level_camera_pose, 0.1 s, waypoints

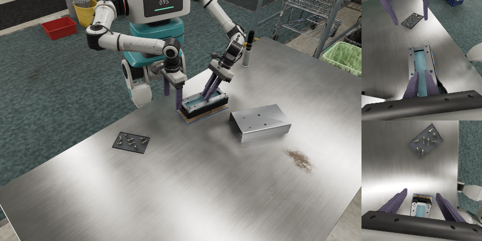R -27 832 973, 0 100 0, -51 0 86, 96. L 132 894 1080, -46 84 -28, -51 1 86, 20. Base. Camera 1745, 1 70 71, 100 -1 0
R493708493500600500449500586096 L533724520454584472449501586020 B500500500

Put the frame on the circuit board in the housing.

R493708493499600500449500586096 L533724520453584472449501586031
